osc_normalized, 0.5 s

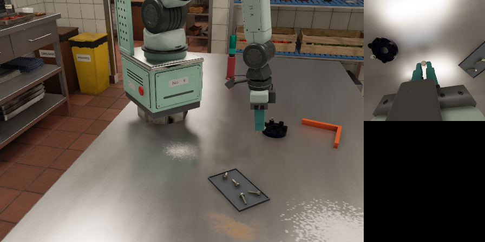R 125 -393 850, 8 -8 -99, -71 -70 0, 13. Camera -540 -1012 1318, 47 76 -46, 85 -53 0

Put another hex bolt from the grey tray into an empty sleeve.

[0.349, 0.189, 0.029, -0.192, -0.257, 0.465, 0.99]
